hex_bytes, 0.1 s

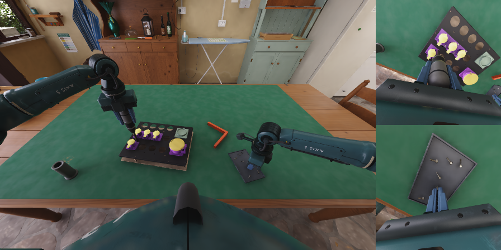R 280 519 273, 5 100 -3, 55 0 83, 2. L -242 340 378, 0 100 0, 96 0 27, 35. Base. Head 0 44. Camera 534, 0 70 72, 100 0 0

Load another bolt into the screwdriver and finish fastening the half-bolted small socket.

800800800800800800FFF7F47FD806800800800C4C800800800800800
